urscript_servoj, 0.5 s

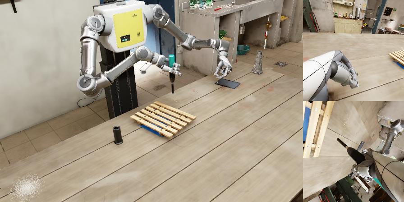R joints 36 36 -44 129 37 -58 -83, 617 -14 269, 92 31 -25, -40 78 -48, 0, tips 25 83 120, 25 77 90, 6 49 77, -12 46 76. L joints 6 45 -2 109 68 -64 31, 576 351 105, -6 -63 -78, -100 -1 9, 0, tips 19 -44 122, 20 -57 123, 7 -49 68, -11 -47 60. Torso joints 749. Base. Camera 1603 -912 876, -71 50 -50, 61 79 -7
servoj([0.6236, 0.6331, -0.7637, 2.2555, 0.6405, -1.0099, -1.4472]) # right
rq_move(255) # right
set_thumb([0.025, 0.083, 0.120]) # right
set_index([0.025, 0.077, 0.090]) # right
set_middle([0.006, 0.049, 0.077]) # right
set_ring([-0.012, 0.046, 0.076]) # right
servoj([0.1020, 0.7833, -0.0392, 1.9031, 1.1877, -1.1128, 0.5391]) # left
rq_move(255) # left
set_thumb([0.019, -0.044, 0.122]) # left
set_index([0.020, -0.057, 0.123]) # left
set_middle([0.007, -0.049, 0.068]) # left
set_ring([-0.011, -0.047, 0.060]) # left
set_torso([0.749])
set_base([0.000, 0.000, 0.0000])

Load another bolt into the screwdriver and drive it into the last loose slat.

servoj([0.7659, 0.4749, -0.7818, 2.1423, 0.5245, -1.1520, -1.3051]) # right
set_thumb([0.028, 0.096, 0.109]) # right
set_index([0.025, 0.075, 0.087]) # right
set_middle([0.006, 0.049, 0.074]) # right
set_ring([-0.012, 0.047, 0.073]) # right
servoj([0.2114, 0.6674, 0.0038, 1.7291, 1.4970, -1.1051, 0.4633]) # left
set_thumb([0.020, -0.053, 0.117]) # left
set_index([0.021, -0.052, 0.121]) # left
set_torso([0.748])
set_base([0.000, 0.000, 0.0001])
